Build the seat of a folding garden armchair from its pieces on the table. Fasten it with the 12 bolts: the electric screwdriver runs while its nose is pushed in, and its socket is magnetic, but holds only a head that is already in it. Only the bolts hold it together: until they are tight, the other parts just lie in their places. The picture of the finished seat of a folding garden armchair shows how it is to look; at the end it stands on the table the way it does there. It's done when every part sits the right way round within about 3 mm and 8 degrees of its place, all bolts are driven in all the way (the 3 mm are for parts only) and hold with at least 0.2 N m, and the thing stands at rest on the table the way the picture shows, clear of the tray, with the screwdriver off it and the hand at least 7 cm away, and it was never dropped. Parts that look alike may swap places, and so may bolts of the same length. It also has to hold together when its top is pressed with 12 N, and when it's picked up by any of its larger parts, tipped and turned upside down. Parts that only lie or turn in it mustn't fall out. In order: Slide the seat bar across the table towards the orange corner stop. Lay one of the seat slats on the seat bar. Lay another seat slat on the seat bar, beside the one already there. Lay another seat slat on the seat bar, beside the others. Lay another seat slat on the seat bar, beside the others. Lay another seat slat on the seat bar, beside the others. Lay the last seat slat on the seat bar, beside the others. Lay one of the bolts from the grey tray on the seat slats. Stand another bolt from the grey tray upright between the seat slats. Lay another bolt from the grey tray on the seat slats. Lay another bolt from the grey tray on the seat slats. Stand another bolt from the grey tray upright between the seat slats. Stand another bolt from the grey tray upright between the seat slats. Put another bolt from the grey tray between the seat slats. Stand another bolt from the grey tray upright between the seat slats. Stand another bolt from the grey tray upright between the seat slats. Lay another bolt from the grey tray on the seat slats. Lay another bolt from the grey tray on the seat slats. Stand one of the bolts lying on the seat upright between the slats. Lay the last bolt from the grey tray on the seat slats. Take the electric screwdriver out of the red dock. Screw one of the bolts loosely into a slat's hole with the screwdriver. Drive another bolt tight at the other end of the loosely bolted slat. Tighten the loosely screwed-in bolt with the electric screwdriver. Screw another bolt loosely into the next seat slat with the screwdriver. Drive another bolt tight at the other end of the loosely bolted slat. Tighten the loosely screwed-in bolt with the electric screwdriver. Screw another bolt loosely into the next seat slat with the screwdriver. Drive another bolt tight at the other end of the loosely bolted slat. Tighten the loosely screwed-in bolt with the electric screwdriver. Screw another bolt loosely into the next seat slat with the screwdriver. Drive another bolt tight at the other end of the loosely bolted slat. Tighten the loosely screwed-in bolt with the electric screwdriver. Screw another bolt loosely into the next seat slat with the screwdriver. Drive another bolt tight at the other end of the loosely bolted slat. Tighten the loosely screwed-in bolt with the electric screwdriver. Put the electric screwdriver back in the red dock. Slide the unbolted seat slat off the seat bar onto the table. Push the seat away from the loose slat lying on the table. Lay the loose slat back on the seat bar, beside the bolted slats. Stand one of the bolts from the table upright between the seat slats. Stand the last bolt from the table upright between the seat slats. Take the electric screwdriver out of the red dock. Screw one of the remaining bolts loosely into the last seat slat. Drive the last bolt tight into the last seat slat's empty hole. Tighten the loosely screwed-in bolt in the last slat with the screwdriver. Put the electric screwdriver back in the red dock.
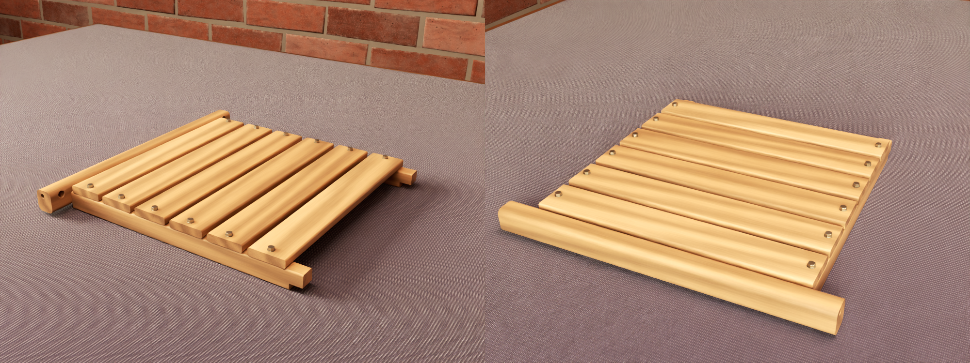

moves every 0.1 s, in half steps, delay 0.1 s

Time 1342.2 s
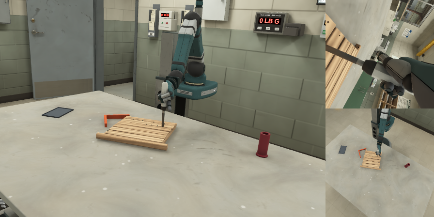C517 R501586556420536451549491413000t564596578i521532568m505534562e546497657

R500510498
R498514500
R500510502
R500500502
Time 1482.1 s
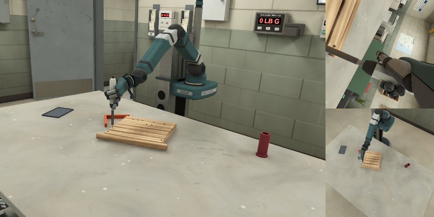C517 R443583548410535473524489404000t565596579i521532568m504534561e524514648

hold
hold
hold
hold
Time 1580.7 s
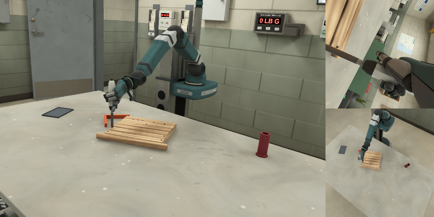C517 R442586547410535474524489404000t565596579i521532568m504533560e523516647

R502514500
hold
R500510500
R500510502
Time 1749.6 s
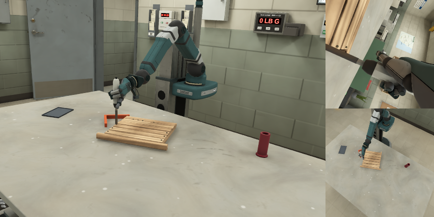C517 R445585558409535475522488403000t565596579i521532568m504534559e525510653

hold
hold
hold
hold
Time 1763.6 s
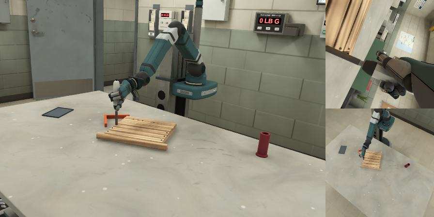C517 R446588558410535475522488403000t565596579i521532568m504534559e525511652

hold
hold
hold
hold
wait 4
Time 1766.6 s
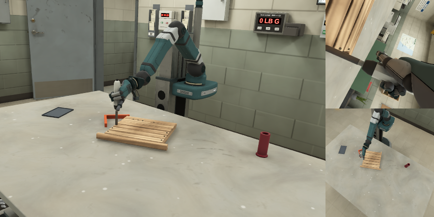C517 R447587556409532474525495403000t565596579i521532568m504534559e526511651

R524504464530484520500
R526508462532482520500
R528512464532482518500
R528516466532482516500
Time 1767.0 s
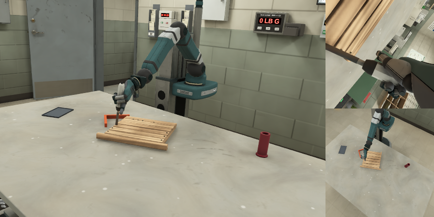C517 R452587548408526470536520409000t565596579i521532568m504534559e528512648

R526518466532480514500
R526518466532480514500
R520504480522486508500
R510482498506496502500
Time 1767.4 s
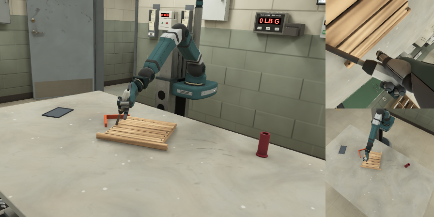C517 R457590541410525464544543421000t565596579i521532568m504533559e529514645

R500468518488506496500
R494462532474514490500
R496468550470516486500
R500476568470518484500
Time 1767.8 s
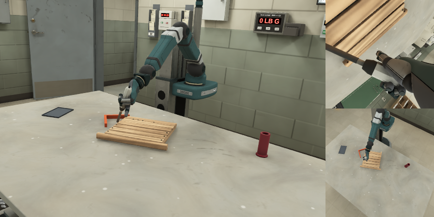C517 R457584546409525466540532414000t565596579i522532568m504534559e531509650

R510482582470516484500
R518486588472516482500
R520488592472516482500
R518486594472516482500
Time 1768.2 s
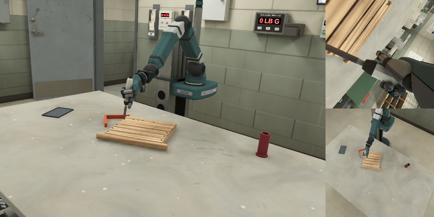C517 R459581560409528471533512406000t565596579i522532568m504534559e533502657

R516494586474514484500
R514502572480512488500
R508508548488508492500
R502512522494504496500
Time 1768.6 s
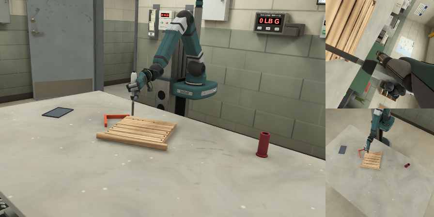C517 R463580577409533474525491403000t565596579i522532568m504534559e536495666

R498510508
R498508502
R498506502
R498506502
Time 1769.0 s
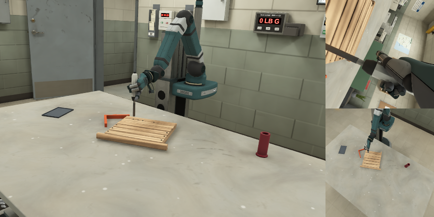C517 R464582580409534474523488403000t565596579i522532568m504534559e536496666

hold
hold
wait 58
R500500502
R500502502
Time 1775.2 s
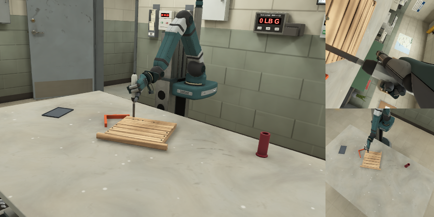C517 R463583581409534475523488403000t565596579i522532568m504534559e535496666

R498504502
R498504502
hold
R500502500
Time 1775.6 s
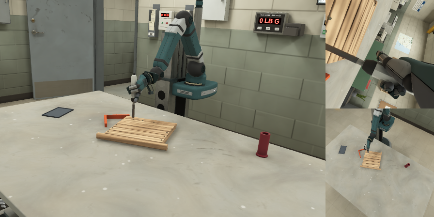C517 R463584581409534475522488403000t565596579i522532568m504534559e535496665

R500504498
R502504498
R502504500
hold
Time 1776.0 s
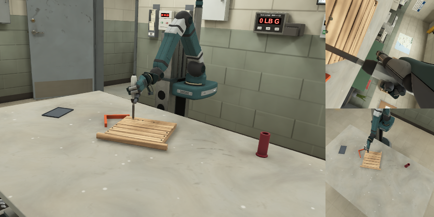C517 R463585581409534475522488403000t565596579i522532568m504534559e535497665

R502502500
hold
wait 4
R500500502
R500502502
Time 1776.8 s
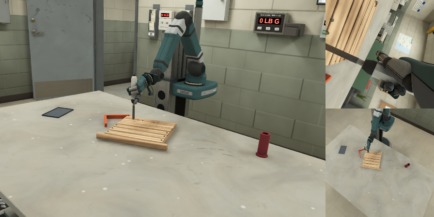C517 R463586581409534475522488403000t565596579i522532568m504534559e534497664

R500502500
hold
R500500500
hold
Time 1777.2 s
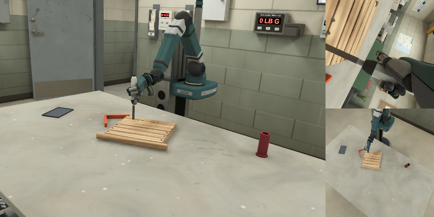C517 R463586581409534475522488403000t565596579i522532568m504534559e534497664

hold
hold
hold
R500500500
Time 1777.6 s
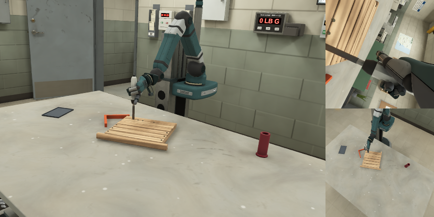C517 R463586581409534475522488403000t565596579i522532568m504534559e534497664

R500504500
R500510500
R498512500
R498504498
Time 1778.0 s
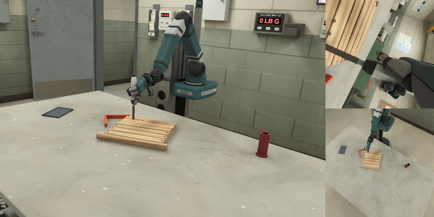C517 R463587581409534475522488403000t565596579i521532568m504534559e534497664

R500496500
R500496500
hold
R498498500500500500500
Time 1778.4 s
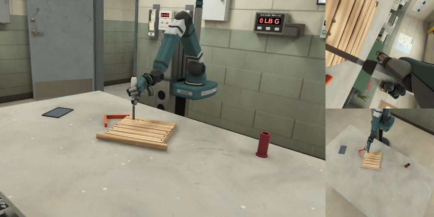C517 R463587580410534475522488403000t565596579i521532568m504534559e534497664

hold
hold
hold
hold
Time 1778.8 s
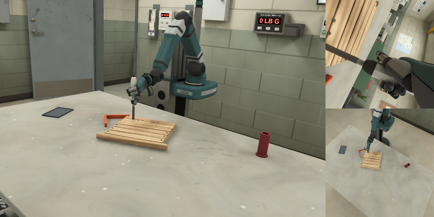C517 R463587580409534475522489403000t565596579i521532568m504534559e534497664

hold
hold
hold
hold
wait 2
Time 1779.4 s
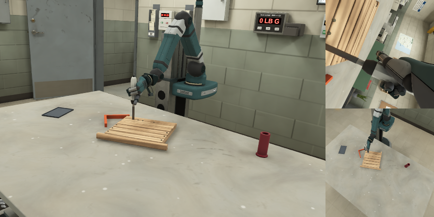C517 R463587580409534475522489403000t565596579i521532568m504534559e534497664

hold
hold
hold
hold
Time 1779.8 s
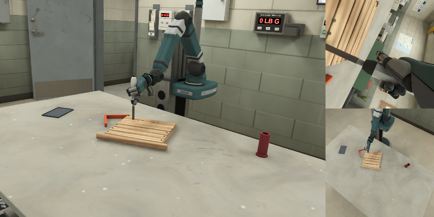C517 R463587580409534475522489403000t565596579i521532568m504534559e534497664

hold
hold
hold
hold
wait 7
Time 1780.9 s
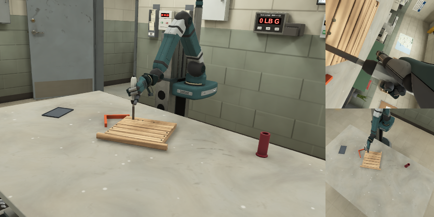C517 R463587580409534475522489403000t565596579i521532568m504534559e534497664

hold
hold
hold
hold
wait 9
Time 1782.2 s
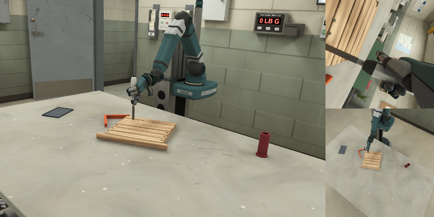C517 R463587580409534475522489403000t565596579i521532568m504534559e534497664

hold
hold
hold
hold
hold
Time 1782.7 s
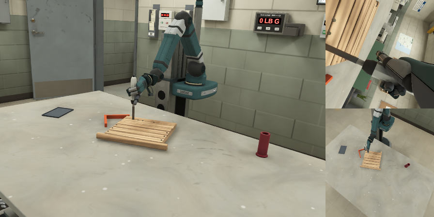C517 R463587580409534475522489403000t565596579i521532568m504534559e534497664

hold
hold
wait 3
R502484502
R502466502
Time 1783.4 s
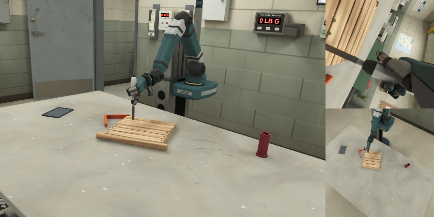C517 R463587580409534475522489403000t565596579i521532568m504534559e534497664

R494454494
R480454482
R458466464500502500500
R440482450502502500500
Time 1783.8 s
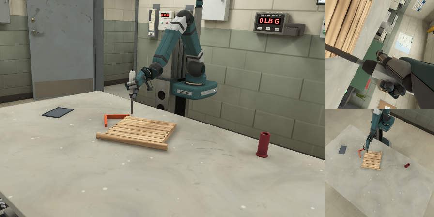C517 R459577577409534476522489403000t565596579i522532568m504534559e535496666

R440498450502502500500
R454510460
R476514478500500500500
R492514492500500500500
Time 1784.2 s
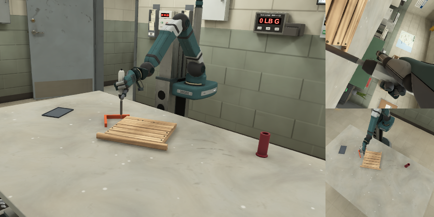C517 R449578569409534477520490403000t565596579i522532568m504534559e531500661

R502510498
R504510500
R502508500
R502506500
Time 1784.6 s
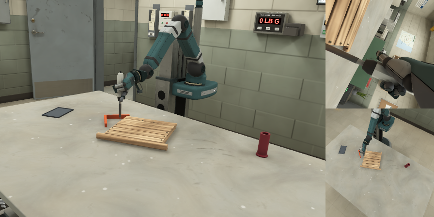C517 R448580569409533477520490403000t565596579i522532568m504534559e529502660

hold
R502500500
hold
hold
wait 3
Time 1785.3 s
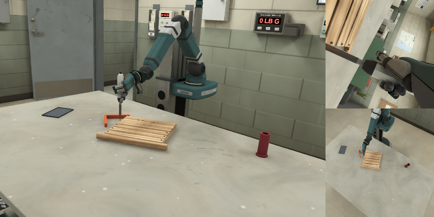C517 R449581569409533477520490403000t565596579i522532568m504534559e529503659

hold
hold
hold
hold
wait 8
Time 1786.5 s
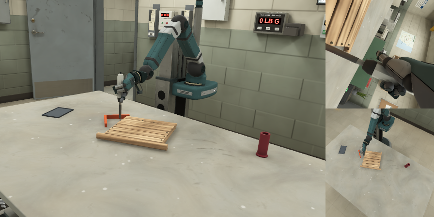C517 R449581569409533477520490403000t565596579i522532568m504534559e529503659

hold
hold
hold
hold
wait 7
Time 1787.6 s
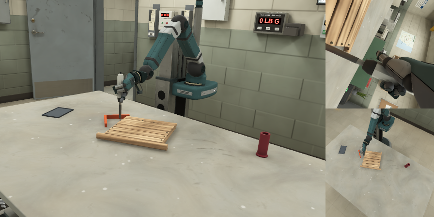C517 R449581569409533477520490403000t565596579i522532568m504534559e529503659

hold
hold
hold
hold
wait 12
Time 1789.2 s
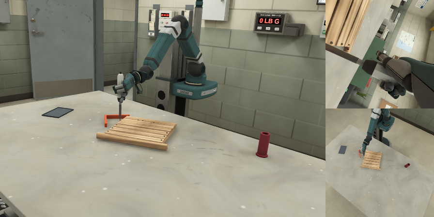C517 R449581569409533477520490403000t565596579i522532568m504534559e529503659

hold
hold
hold
hold
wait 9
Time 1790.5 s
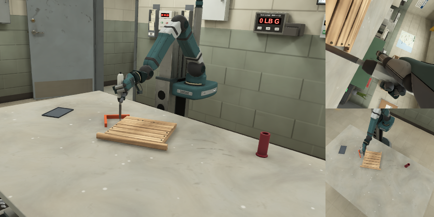C517 R449581569409533477520490403000t565596579i522532568m504534559e529503659

hold
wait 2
R502502500
hold
R502502500
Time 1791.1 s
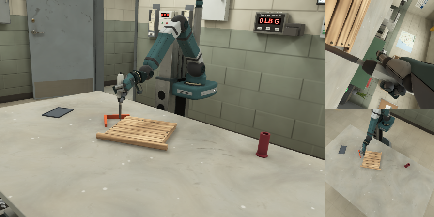C517 R449581569409533477520490403000t565596579i522532568m504534559e529503659

R502502500
hold
R500502500
R500502502
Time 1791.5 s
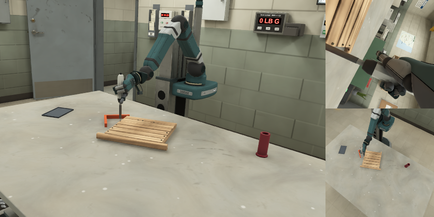C517 R449582569409533477521490403000t565596579i522532568m504534559e529503659

hold
hold
hold
hold
